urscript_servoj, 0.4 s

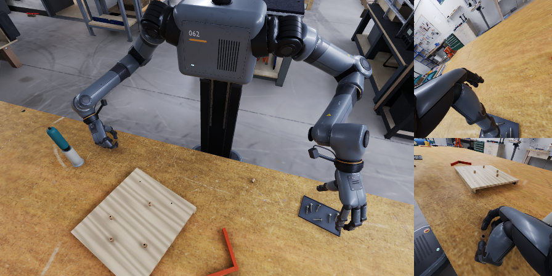R joints -30 37 19 103 81 -76 -35, 287 -424 775, -29 37 -88, 91 39 -13, 13, tips 17 26 108, 26 67 109, 6 44 75, -13 41 66. L joints -24 66 5 127 32 -65 58, 456 446 951, 0 0 -100, -90 -43 0, 96, tips 17 13 122, 29 -106 123, 6 -107 125, -18 -107 121. Torso joints 708. Base. Camera 780 136 1542, -63 -15 -76, -25 97 2
servoj([-0.5240, 0.6405, 0.3301, 1.8034, 1.4191, -1.3197, -0.6141]) # right
rq_move(220) # right
set_thumb([0.017, 0.026, 0.108]) # right
set_index([0.026, 0.067, 0.109]) # right
set_middle([0.006, 0.044, 0.075]) # right
set_ring([-0.013, 0.041, 0.066]) # right
servoj([-0.4251, 1.1589, 0.0884, 2.2216, 0.5519, -1.1394, 1.0065]) # left
rq_move(0) # left
set_thumb([0.017, 0.013, 0.122]) # left
set_index([0.029, -0.106, 0.123]) # left
set_middle([0.006, -0.107, 0.125]) # left
set_ring([-0.018, -0.107, 0.121]) # left
set_torso([0.708])
set_base([0.000, 0.000, 0.0000])

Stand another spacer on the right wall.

servoj([-0.5042, 0.6337, 0.3094, 1.7668, 1.4085, -1.3044, -0.6337]) # right
rq_move(219) # right
set_thumb([0.017, 0.025, 0.108]) # right
set_ring([-0.013, 0.040, 0.067]) # right
set_base([0.000, 0.000, -0.0001])
